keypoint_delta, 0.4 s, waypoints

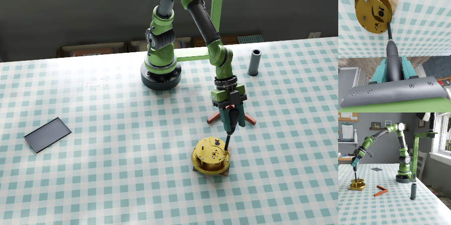R 199 996 796, 22 82 -53, 92 0 39, 39. Camera 1974, 0 76 65, 100 0 0

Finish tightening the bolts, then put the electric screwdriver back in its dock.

R500504500509500504491500496
